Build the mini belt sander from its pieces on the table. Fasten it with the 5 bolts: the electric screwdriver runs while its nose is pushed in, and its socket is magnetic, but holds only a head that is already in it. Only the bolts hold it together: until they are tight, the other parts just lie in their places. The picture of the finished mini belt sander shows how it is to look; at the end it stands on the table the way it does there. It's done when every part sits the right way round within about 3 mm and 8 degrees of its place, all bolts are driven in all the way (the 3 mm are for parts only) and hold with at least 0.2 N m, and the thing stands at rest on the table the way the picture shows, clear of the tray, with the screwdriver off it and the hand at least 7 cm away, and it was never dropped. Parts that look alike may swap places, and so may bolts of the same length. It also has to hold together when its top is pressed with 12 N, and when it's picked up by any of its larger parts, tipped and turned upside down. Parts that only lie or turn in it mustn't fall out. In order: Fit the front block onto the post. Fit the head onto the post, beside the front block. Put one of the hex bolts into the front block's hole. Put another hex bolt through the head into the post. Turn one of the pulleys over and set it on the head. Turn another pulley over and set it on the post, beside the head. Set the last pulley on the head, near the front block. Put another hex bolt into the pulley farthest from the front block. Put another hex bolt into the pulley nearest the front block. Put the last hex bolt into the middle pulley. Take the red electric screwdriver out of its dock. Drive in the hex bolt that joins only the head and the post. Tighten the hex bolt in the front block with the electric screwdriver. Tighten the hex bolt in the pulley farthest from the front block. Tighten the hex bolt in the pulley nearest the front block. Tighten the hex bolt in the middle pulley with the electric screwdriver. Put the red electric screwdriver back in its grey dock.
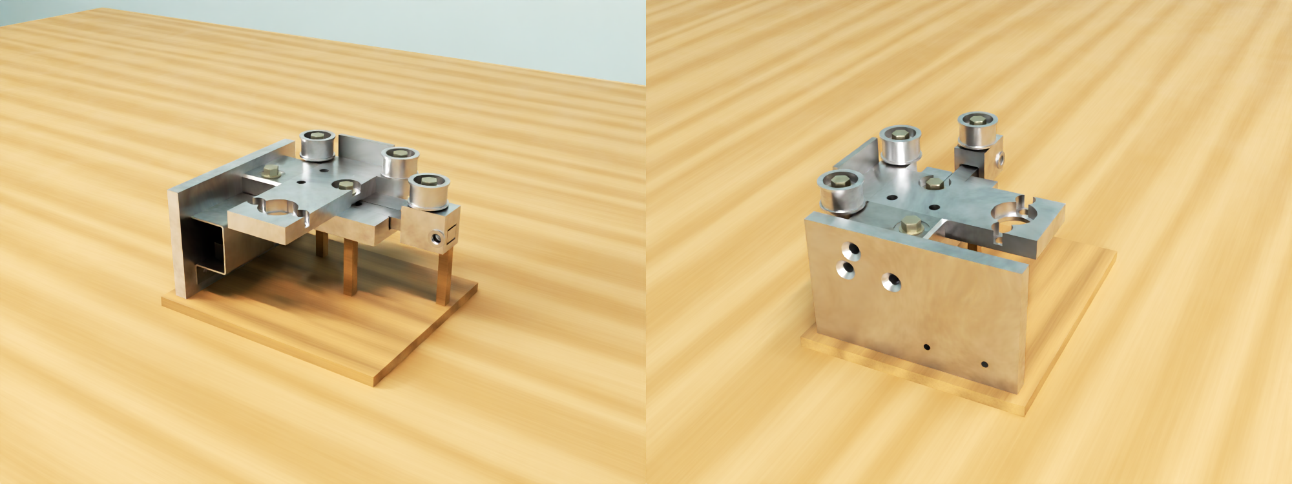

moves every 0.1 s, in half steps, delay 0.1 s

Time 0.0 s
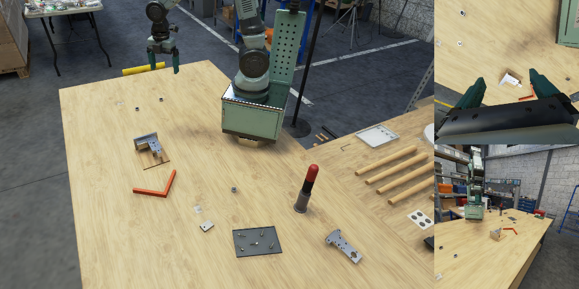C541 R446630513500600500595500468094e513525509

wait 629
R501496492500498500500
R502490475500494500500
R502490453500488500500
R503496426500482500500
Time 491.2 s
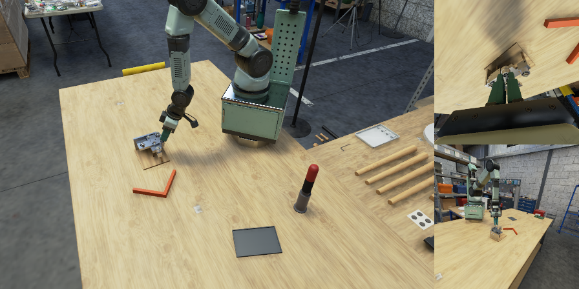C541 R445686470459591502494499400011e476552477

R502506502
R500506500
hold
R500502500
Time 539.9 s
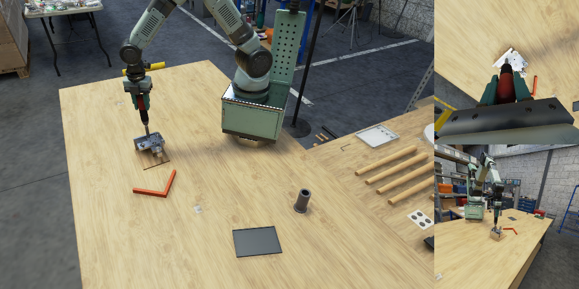C541 R426655479500600500600500493032e485540489

hold
R502508500
R502510500
hold
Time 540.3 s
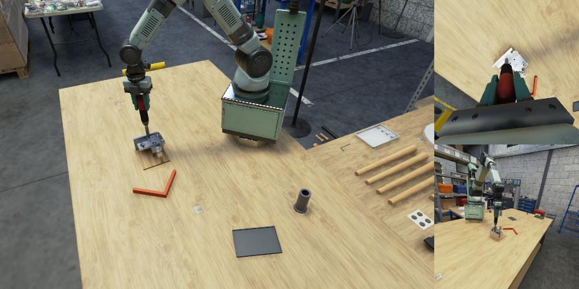C541 R426655479500600500600500493032e484540489

hold
R500510500
hold
hold
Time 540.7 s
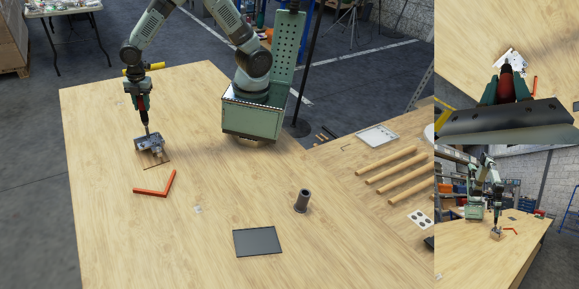C541 R426655479500600500600500493032e484541489

R502510500
hold
R502510500
hold
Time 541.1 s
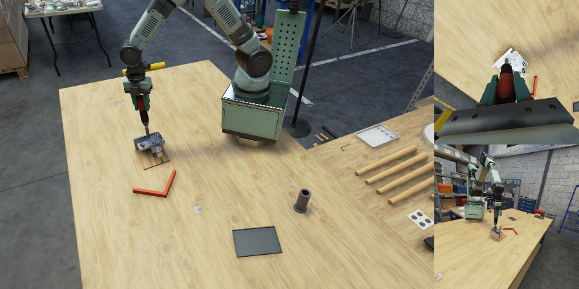C541 R426656479500600500600500493032e484541489

R500510500
hold
R502510500
R502510500
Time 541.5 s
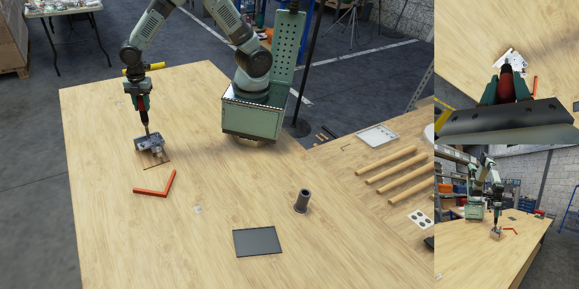C541 R426656479500600500600500493032e484541489

hold
hold
R500510500
hold
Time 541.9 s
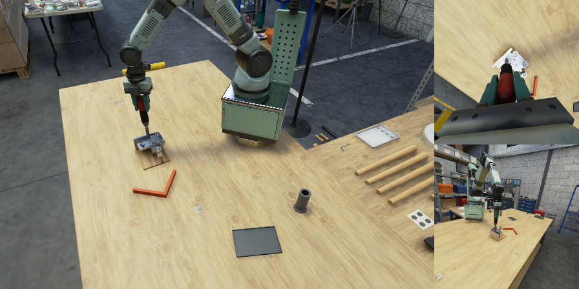C541 R426656479500600500600500493032e484541489

R502510500
R502510500
hold
hold
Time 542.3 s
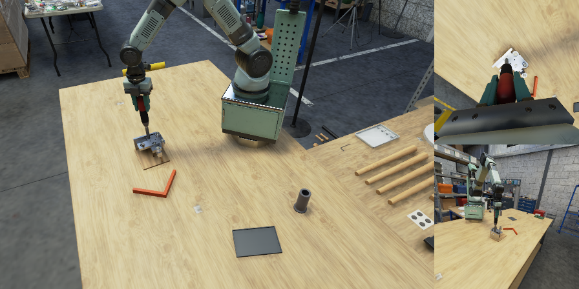C541 R426656479500600500600500494032e484541489

hold
hold
hold
hold
Re486502527
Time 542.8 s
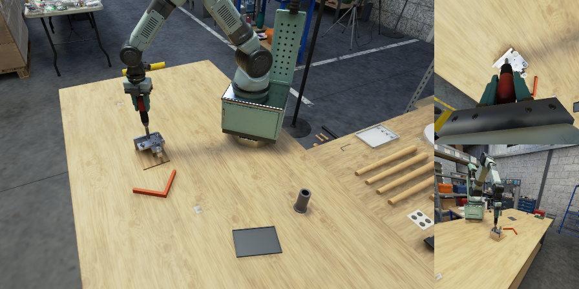C541 R426656479500600500600500493032e484541489

hold
R500510502
hold
hold
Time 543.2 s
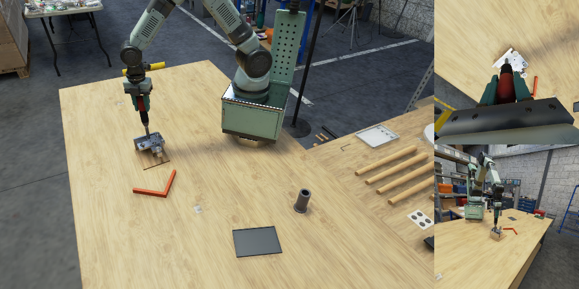C541 R426656479500600500600500493032e483541493

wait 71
R502510500500498502500
R502506500500494502500
R500476502500494500500
R500436500
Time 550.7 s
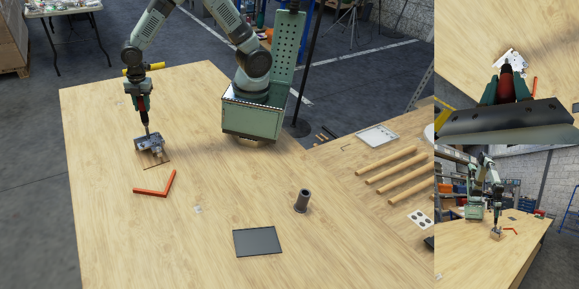C541 R426655479500600500600500496032e484540493

R510424486
R520436466
R536466441500502500500
R547484423500504500500
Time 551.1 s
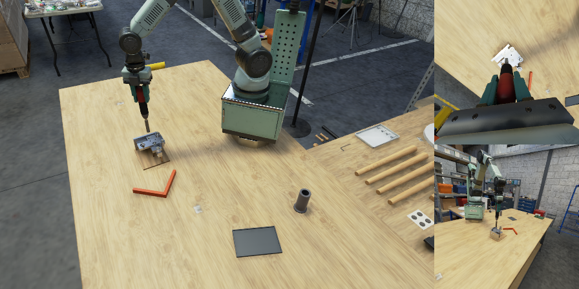C541 R430642473500600500600500496032e492535493

R549500422500504500500
R543510433
R530516454500502500500
R520518474
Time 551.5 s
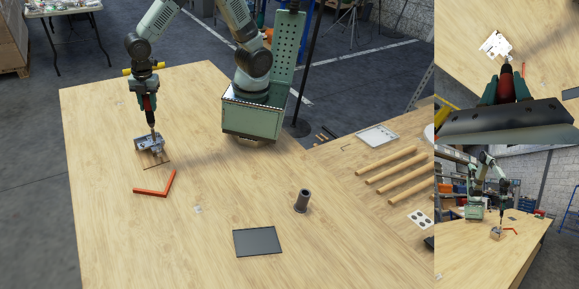C541 R439644459500600500600500493032e496534487

R510514488
hold
hold
hold
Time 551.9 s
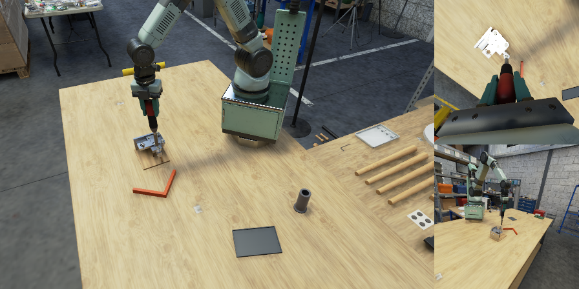C541 R440646458500600500600500493032e495535486

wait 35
R501504506
R502510512
R502514512
R501510506
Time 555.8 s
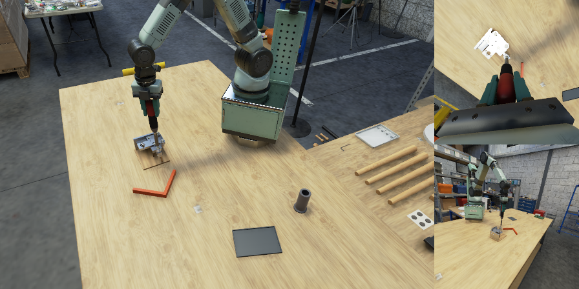C541 R440648459500600500600500493032e495535486

R500508500
R500506500
R500504500
R500502500
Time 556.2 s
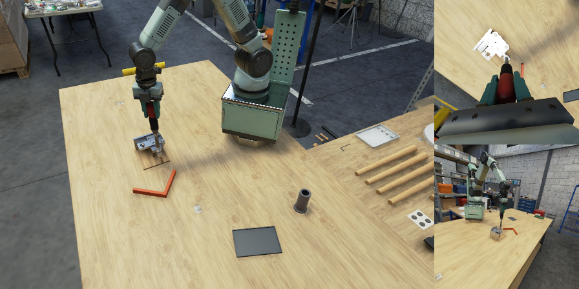C541 R440650459500600500600500493032e494536486

R500502500
hold
hold
R498500502
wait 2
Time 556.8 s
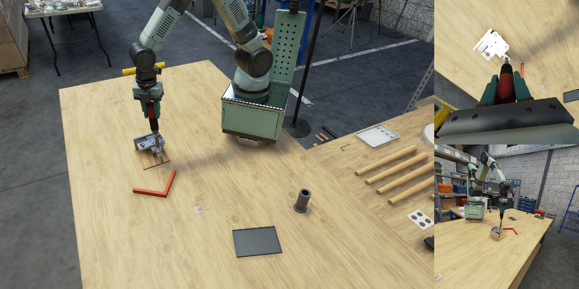C541 R440650460500600500600500493032e494536486

R500502500
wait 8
R500504500
R500508500
R500508500
R500508500
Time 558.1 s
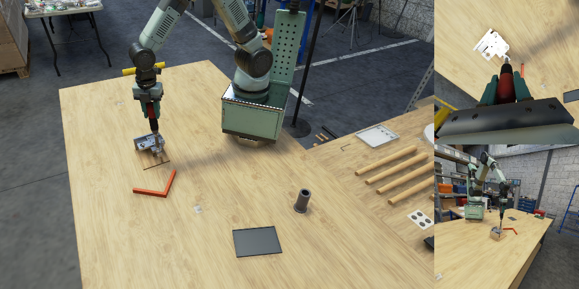C541 R440651460500600500600500493032e493536486

hold
R500506502
R500506500
R500508500
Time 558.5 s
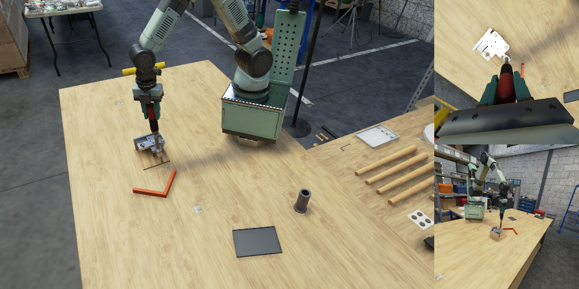C541 R440651459500600499600500493032e493536486

R500508500
R500508502
hold
R500508502
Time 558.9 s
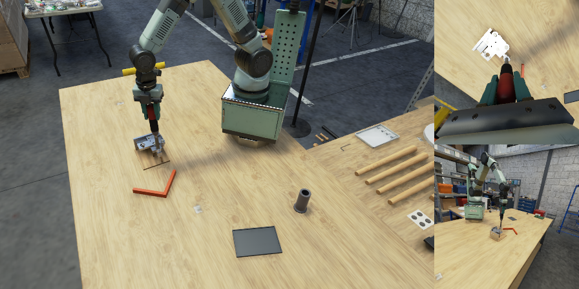C541 R440652459500600500600500493032e493537486

R500508500
R500510500
hold
hold
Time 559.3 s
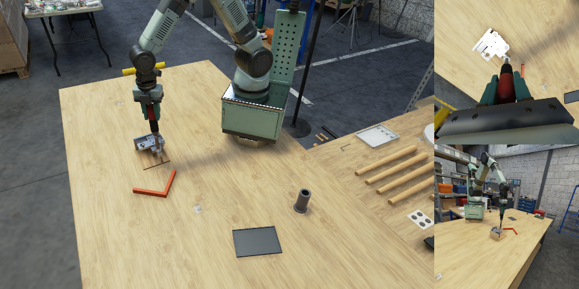C541 R440653459500600500600500493032e492537485

R500508500
R500510500
hold
hold
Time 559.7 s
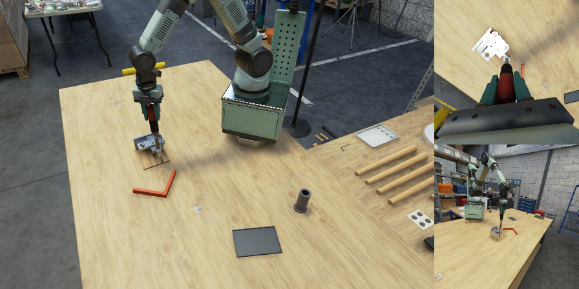C541 R440653459500600500600500493032e492537485

hold
hold
hold
hold
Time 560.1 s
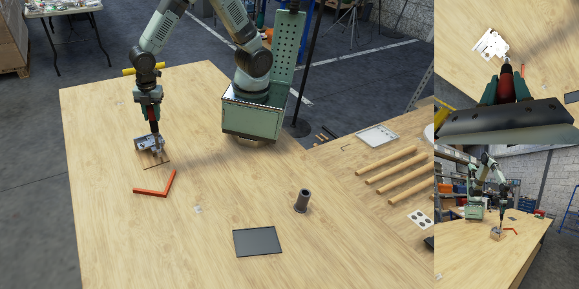C541 R440653459500600500600500493032e492537485

hold
hold
hold
hold
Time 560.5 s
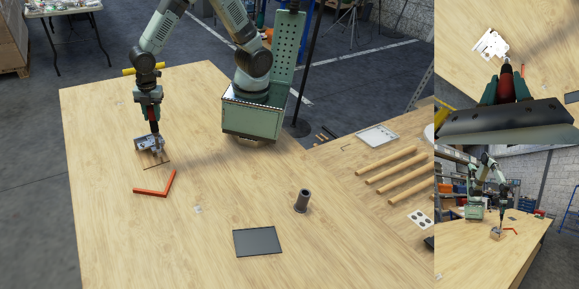C541 R440653459500600500600500493032e492537485

hold
R500508502
hold
R500508500
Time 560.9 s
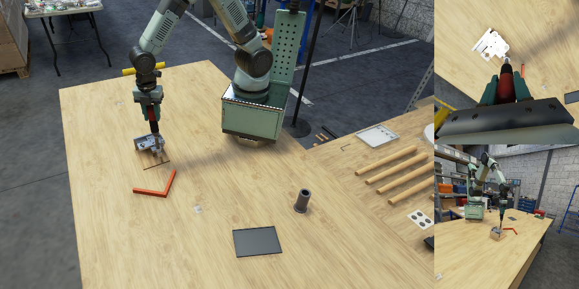C541 R440653460500600500600500493032e492537485

R500508500
hold
R500508502
R500510500
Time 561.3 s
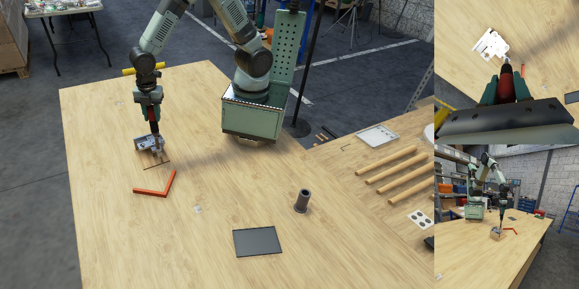C541 R440654459500600500600500493032e492537485

hold
hold
hold
hold
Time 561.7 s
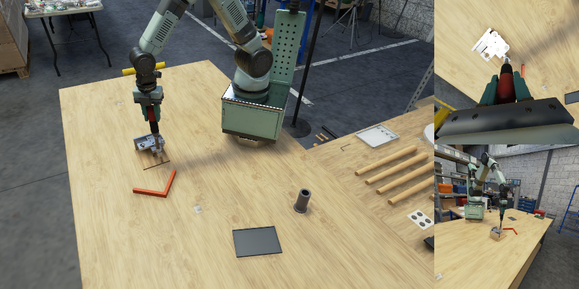C541 R440654459500600500600500493032e491537485

hold
R500510502
hold
hold
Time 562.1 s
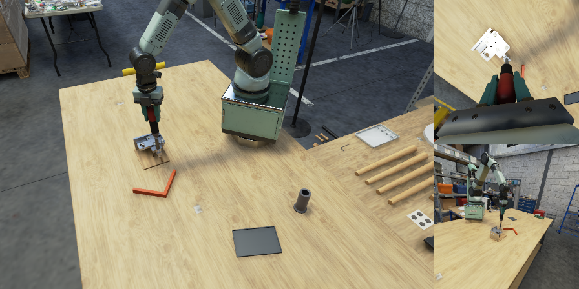C541 R440654459500600500600500495032e491537485

hold
hold
hold
hold
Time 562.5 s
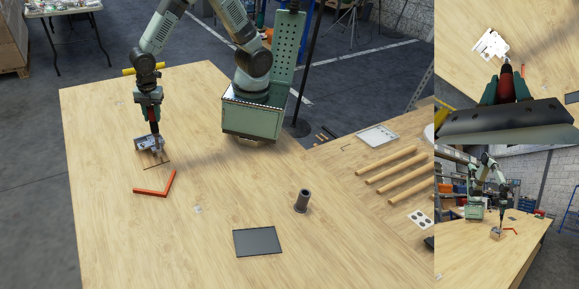C541 R440654460500600500600500493032e491537485

hold
hold
hold
hold
